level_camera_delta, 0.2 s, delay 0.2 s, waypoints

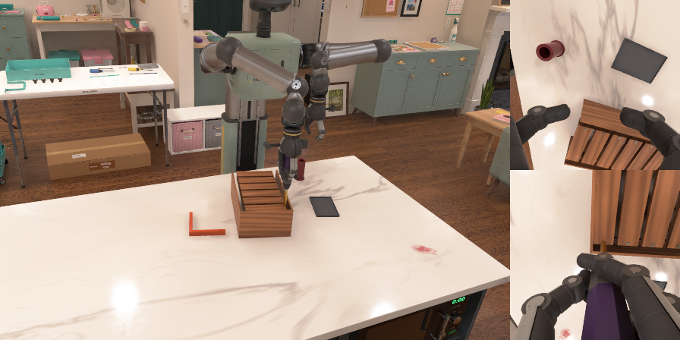R 157 719 1357, 2 100 -4, -26 5 96, 23, tips 0 -10 144, 23 -9 141, 0 31 146, -23 -9 141. L 278 707 1685, 0 100 0, 39 0 -92, 50, tips 0 35 130, 23 -100 131, 0 -33 132, -23 -102 129. Base. Camera 1729, 2 46 89, 100 -5 0

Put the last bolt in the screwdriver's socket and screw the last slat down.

R500507501500499500485t500525485i500500500m500465486r500500500 L500500499500500501499t500500500i500498498m500501500r500501501 B500500500
